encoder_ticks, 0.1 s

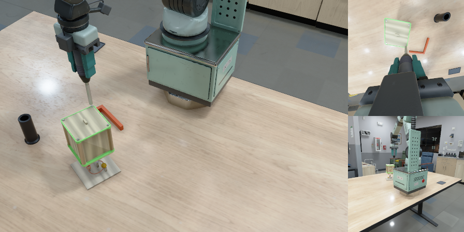R joints 6 15 -6 112 2 53 -9, 405 -109 333, 0 0 -100, -7 -100 0, 34. Camera 950 440 893, -63 -34 -70, -48 88 1
2113,2223,1976,3323,2073,2648,1946,34

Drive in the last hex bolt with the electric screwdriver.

2112,2224,1976,3329,2073,2640,1948,0
